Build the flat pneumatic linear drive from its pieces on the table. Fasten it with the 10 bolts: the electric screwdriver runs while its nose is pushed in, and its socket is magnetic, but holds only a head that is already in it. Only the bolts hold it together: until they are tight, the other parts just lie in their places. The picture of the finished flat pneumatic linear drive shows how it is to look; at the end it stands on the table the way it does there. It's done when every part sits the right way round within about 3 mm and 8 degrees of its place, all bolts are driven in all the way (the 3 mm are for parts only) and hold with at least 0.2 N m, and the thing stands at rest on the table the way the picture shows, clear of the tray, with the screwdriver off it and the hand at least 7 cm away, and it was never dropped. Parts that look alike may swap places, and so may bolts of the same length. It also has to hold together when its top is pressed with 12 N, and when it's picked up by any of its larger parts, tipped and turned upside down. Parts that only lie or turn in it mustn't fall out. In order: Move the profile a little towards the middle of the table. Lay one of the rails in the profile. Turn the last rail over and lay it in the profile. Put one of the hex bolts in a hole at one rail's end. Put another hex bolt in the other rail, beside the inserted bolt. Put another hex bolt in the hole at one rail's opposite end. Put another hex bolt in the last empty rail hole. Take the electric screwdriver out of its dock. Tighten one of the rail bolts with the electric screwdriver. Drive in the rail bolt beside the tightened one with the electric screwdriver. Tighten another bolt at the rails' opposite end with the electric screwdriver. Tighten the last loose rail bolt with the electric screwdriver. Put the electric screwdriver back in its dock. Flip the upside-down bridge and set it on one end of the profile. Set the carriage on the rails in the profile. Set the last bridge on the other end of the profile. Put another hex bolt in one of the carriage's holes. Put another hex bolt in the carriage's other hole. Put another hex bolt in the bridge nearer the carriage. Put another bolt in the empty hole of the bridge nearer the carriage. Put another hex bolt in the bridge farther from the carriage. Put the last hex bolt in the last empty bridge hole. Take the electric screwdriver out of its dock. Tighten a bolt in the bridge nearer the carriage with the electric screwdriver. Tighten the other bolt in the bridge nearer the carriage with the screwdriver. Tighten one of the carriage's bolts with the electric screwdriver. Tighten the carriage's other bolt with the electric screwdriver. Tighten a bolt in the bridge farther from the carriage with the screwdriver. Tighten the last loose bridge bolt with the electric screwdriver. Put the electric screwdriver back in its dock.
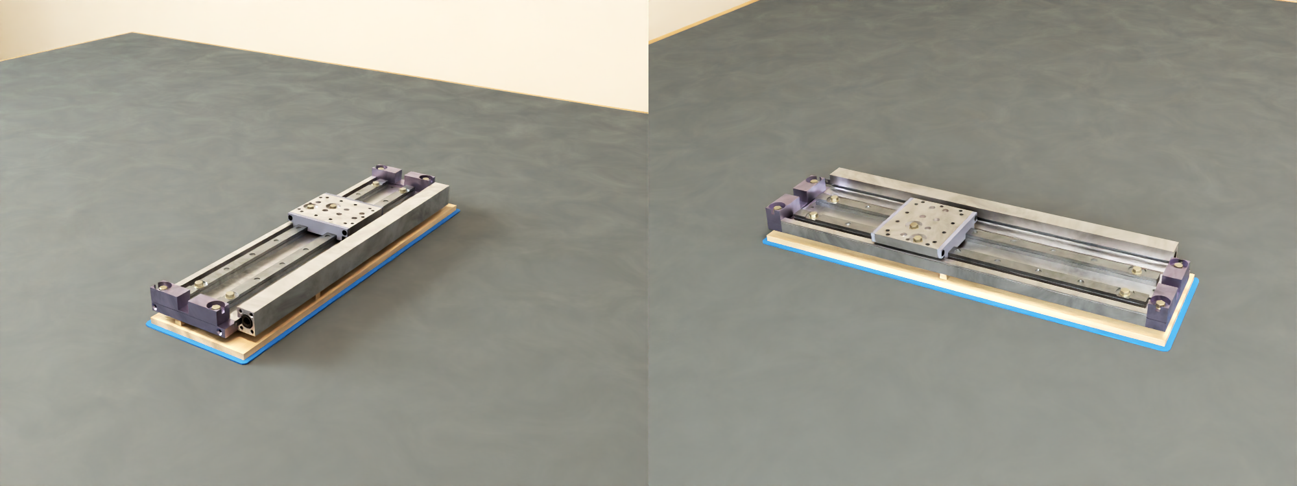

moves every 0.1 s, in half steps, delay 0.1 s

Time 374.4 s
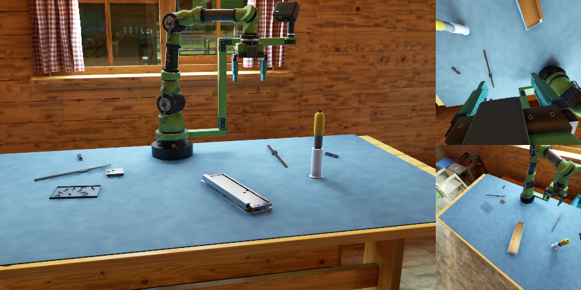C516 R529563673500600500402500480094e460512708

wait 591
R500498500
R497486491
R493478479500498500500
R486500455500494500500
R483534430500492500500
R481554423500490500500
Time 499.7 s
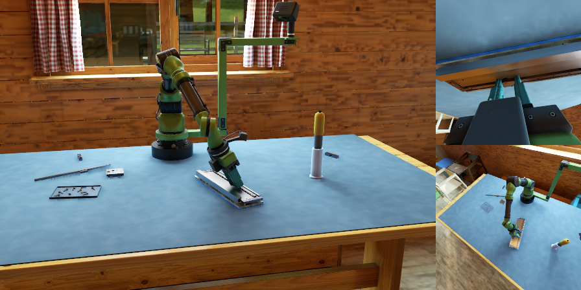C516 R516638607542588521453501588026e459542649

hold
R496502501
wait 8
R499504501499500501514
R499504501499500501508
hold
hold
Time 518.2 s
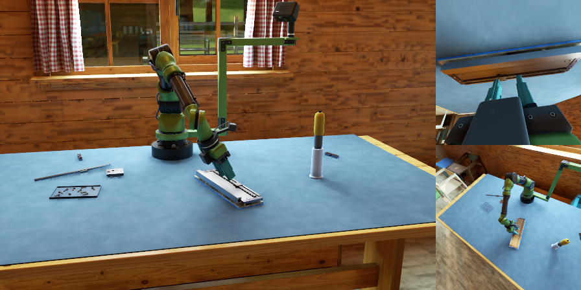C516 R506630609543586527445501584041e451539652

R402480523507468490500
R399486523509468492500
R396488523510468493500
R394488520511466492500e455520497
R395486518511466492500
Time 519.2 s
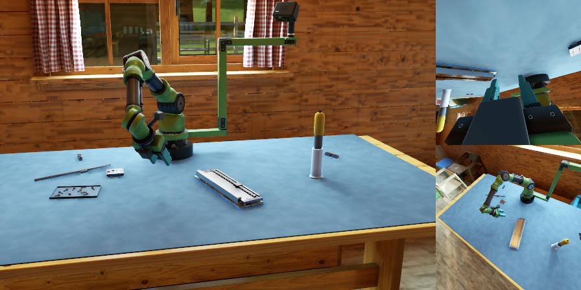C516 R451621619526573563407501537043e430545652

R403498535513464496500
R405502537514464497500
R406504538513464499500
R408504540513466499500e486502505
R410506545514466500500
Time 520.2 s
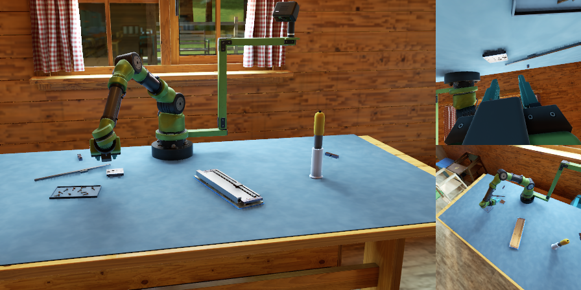C516 R400624641478554582404502473043e423546655

R424516548510466504500
R430520543510470504500
R449524530507478504500
R470526518504486501500
R489518508501494501500
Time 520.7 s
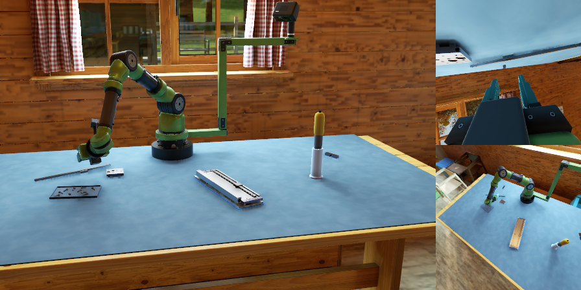C516 R381629652454545576415502447043e419544658

R497506503
hold
hold
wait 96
R496512504
R493528510501500499500
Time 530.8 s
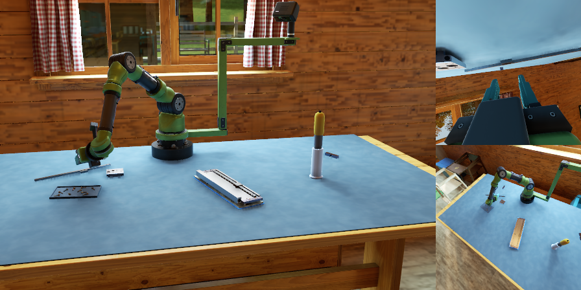C516 R379631653451544575416502445043e418545658

R493534510
R494530508e483524494
R496524507
R497520506500500500500
R497512503
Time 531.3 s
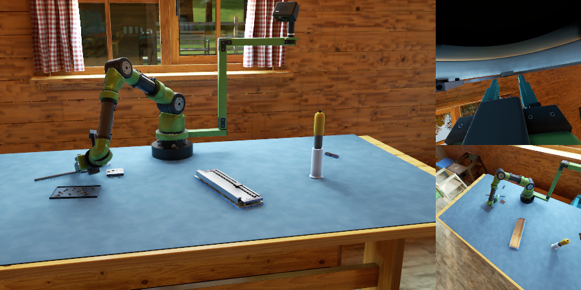C516 R378638655452544576416503445043e414550657

hold
hold
R500500500500500500460
R500500500500500500460
R500500500500500500460
hold
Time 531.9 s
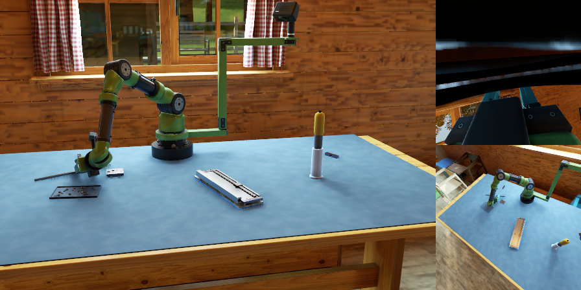C516 R377640656452544576416503445035e414552656

R500500500500500500472
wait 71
R501496499
R506482494497504497500
R514468486493508496500
R534468475486514494500
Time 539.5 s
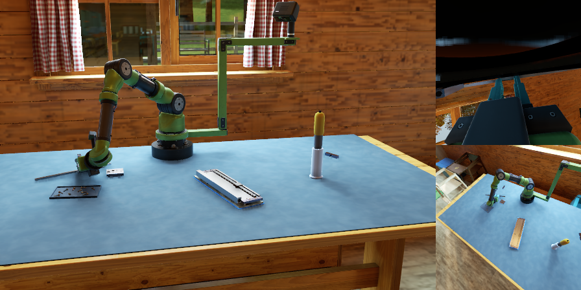C516 R378638655453545576416503446026e414550657

R553474465480522491500
R560480461476526490500e500480520
R559484463476524490500
R559486463475524491500
R560488461475526491500
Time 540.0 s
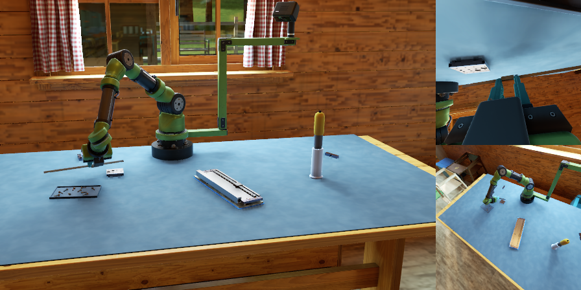C516 R392632647472562573407502462026e416544661

R560490458473526493500e510480513
R557492458473524495500
R557494458473524495500
R557496458473524495500e514480512
R559498460473526498500e525474509
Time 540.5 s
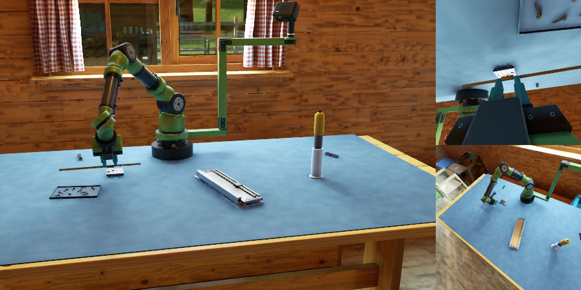C516 R408629636493580559401503485026e417539665

R561498463472526500500
R563496464473524501500
R563496464473524501500
R563498467472524502500
R560500470473524504500
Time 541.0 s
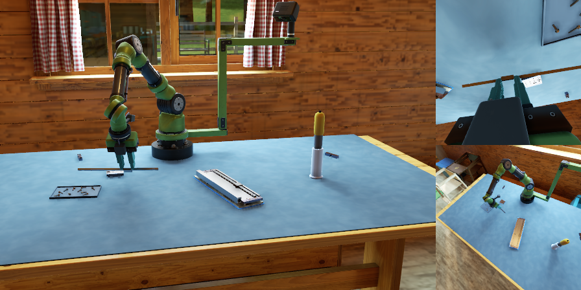C516 R425629626505593536400503508026e423532669

R564500471474526505500
R567500471473526507500
R563502473474524508500
R560502475474524508500
R560502478474524511500
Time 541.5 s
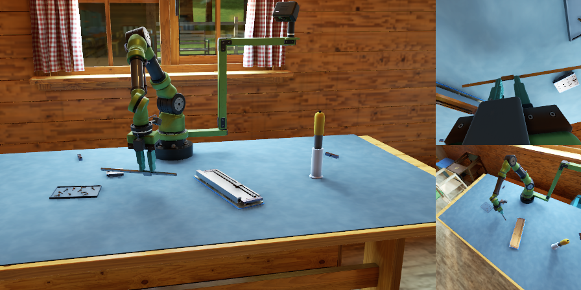C516 R443629618506599510405503530026e431525674

R560504478474526511500
R560506478476526512500
R558508480477524514500
R558508480477524514500
R558510480479526515500
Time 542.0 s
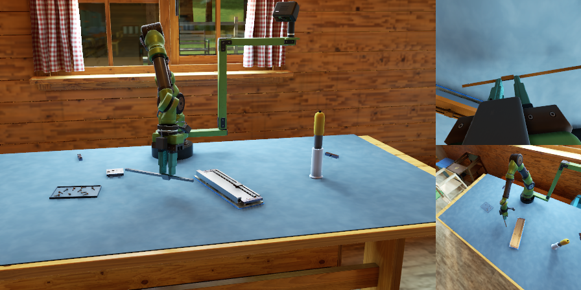C516 R460631613495599486414503551026e445521675

R560510481477526517500e562506481
R561510485479526518500
R558514491480524517500
R552518491483520514500
R531526492491514508500
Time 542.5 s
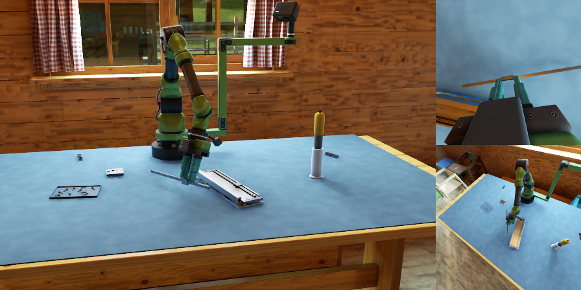C516 R476634609475592469427503569026e463524671

R511528495
R500522500
R501514501
hold
hold
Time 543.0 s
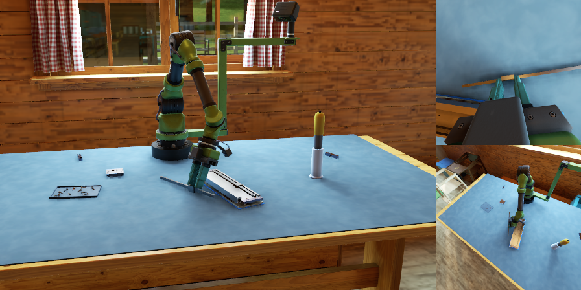C516 R481640608470590468432504573026e469528666

R500502500500500500500
hold
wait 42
R500502500500500500517
hold
hold
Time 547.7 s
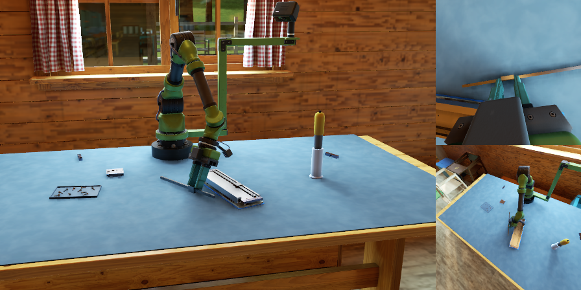C516 R481640608470590467432504573026e469528666

hold
hold
hold
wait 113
R500500500501500499500
R499492499504500496500
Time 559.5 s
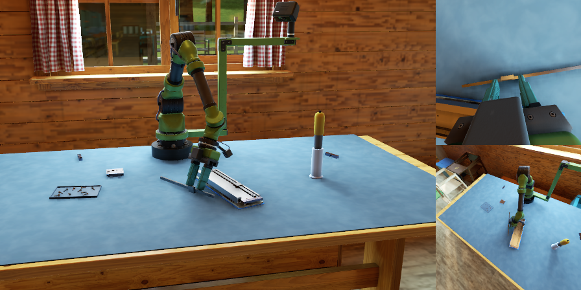C516 R481641608470590467432504573043e470528666

R499486499509500489500
R499488499516498482500
R496496499520498478500
R499500499522498473500
R500500497523498472500
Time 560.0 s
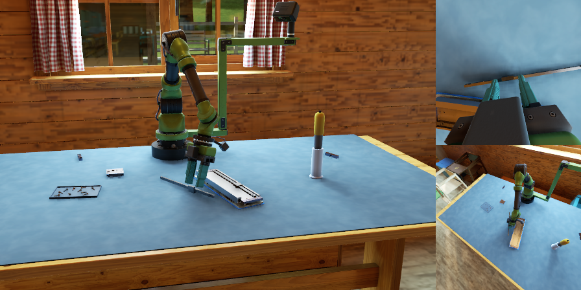C516 R480638608481596478432503573043e461527665

R500500497524500473500
R499502499524500473500
R497500497523498472500
R497500497523498472500
R496500499524498473500
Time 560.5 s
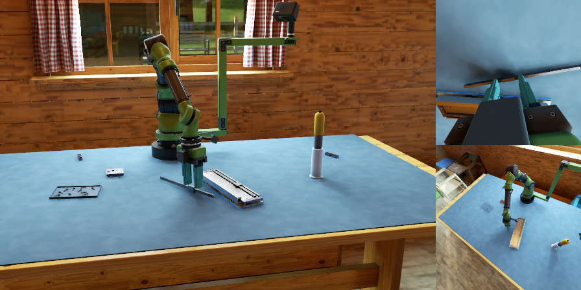C516 R480639607506600500432504573043e446532659

R497500497524498473500
R497498497523498472500
R497498497523498472500e454548475
R497498497523500472500
R496496496524500473500
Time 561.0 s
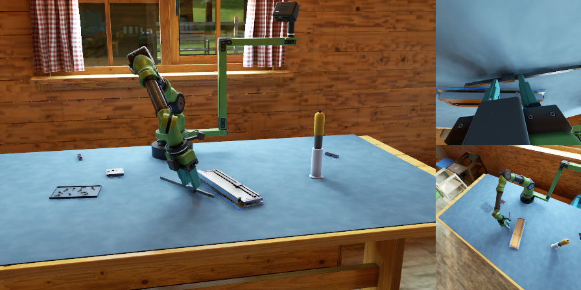C516 R479638606531592524432504573043e434543652

R496496496524498473500
R497496497523498472500
R497496497522500473500
R494496497523500475500
R494494497524498473500
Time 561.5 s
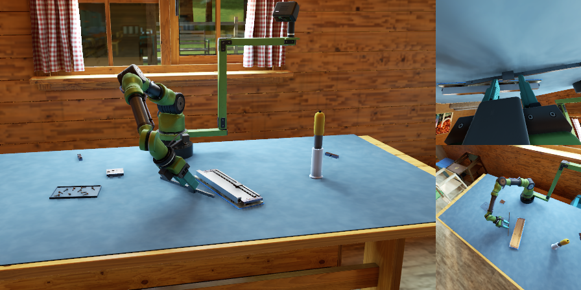C516 R478637605552574543432504573043e427558645

R494494497524498473500
R496494496523498475500
R494496497522500476500
R497496497516500482500
R499496499510500487500
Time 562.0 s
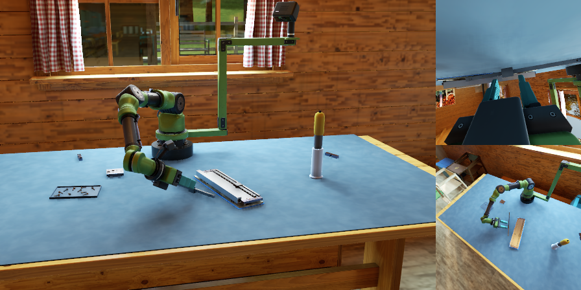C516 R476635604566548558432504573043e426574640

hold
R500500500501500499500
hold
hold
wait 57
R501504501
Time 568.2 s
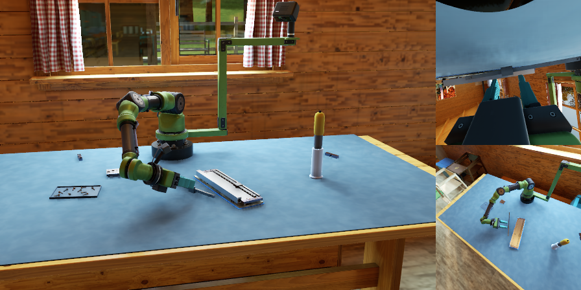C516 R476635604568542560432504574043e426578639

R506512503501498499500
R508518506503498497500
R508518506
R506514503
R506512503
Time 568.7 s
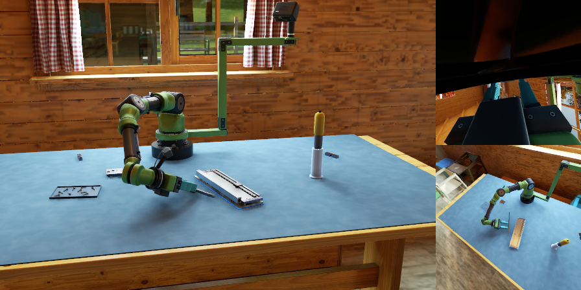C516 R478638605568540562432504573043e427581638

R504510501
hold
hold
R501500501499500499460
R501500501499500499460
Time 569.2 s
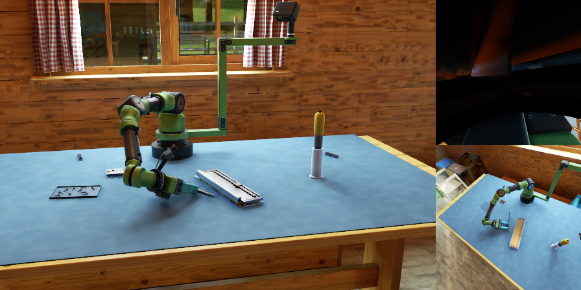C516 R478640605568540561432504573043e427582638

R500500500500500500460
hold
hold
R500500500500500500471
hold
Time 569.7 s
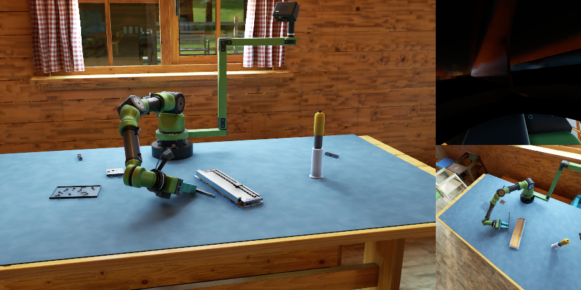C516 R478640606568540561432504573026e427581638

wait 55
R500498500
R503486500497500503500
R508468500496502507500
R516464499488504514500e493442515
R523472500483506522500
R525480500480506528500
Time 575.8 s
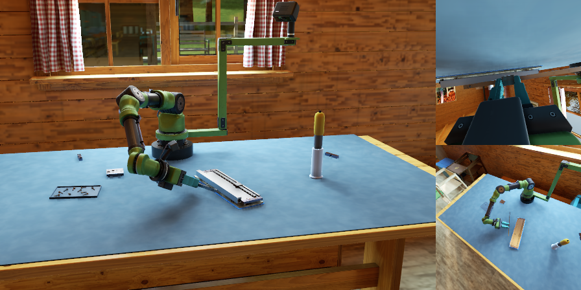C516 R481634606566550557433504574026e426574640

R525486500478506529500
R525490498477508528500
R527492496478508529500
R527494496480506528500
R527496496480506528500
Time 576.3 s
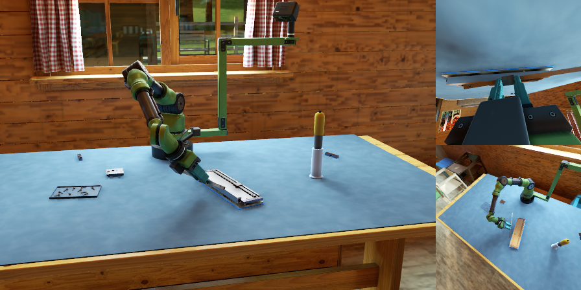C516 R488631605552576539437503578026e431553646

R527496496480506531500
R527494496480506531500
R527496496480506531500
R525496498481506529500
R525496498481506529500e552470519
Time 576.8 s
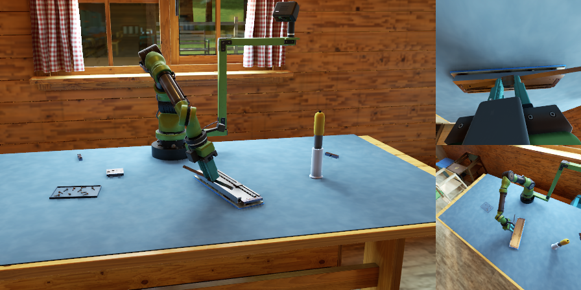C516 R496630605529594519441502581026e444540652

R524496496480506531500
R524496496481506532500
R524498499483506531500
R524498499483508531500
R521498499483508531500
